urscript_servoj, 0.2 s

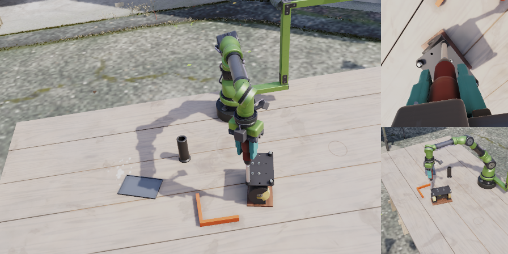R joints 15 36 16 58 -43 105 7, 512 -55 243, 1 0 -100, -65 -76 -1, 35. Camera 1516 -245 1210, -77 2 -64, 11 99 -11
servoj([0.2611, 0.6310, 0.2875, 1.0134, -0.7434, 1.8260, 0.1138])
rq_move(161)

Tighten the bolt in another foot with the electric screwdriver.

servoj([0.2610, 0.6360, 0.2871, 1.0211, -0.7426, 1.8220, 0.1172])
rq_move(255)
